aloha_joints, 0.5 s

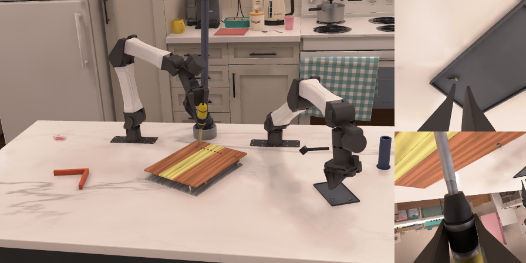R joints 71 -8 114 25 120 27, 252 40 934, 69 45 -57, -52 85 4, 32. L joints -28 54 42 76 91 29, 493 506 807, 12 8 -99, -83 56 -5, 12. Camera 2036 417 1634, -90 -20 -38, -19 98 -6
[-0.482, 0.940, 0.734, 1.327, 1.589, 0.499, 0.17, 1.231, -0.134, 1.985, 0.443, 2.093, 0.466, 0.42]

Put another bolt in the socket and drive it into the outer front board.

[-0.460, 0.935, 0.749, 1.297, 1.546, 0.184, 0.17, 1.231, -0.134, 1.985, 0.443, 2.093, 0.466, 0.36]
